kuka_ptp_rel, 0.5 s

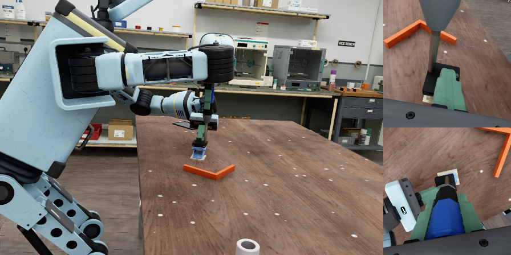R joints 128 18 -85 92 -83 96 -74, 504 -40 208, 0 0 -100, -51 -86 0, 33. L joints 83 17 -53 73 -72 85 -78, 493 -13 77, -45 -75 -48, -86 52 -1, 0. Torso joints 362. Base. Camera 6 -1199 422, 35 91 -23, 94 -34 7

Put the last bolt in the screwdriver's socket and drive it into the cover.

R: PTP_REL {A1 -0.06, A2 -0.06, A3 -0.03, A4 -0.04, A5 -0.06, A6 -0.05, A7 0.01}
R: GRIP(1.0)
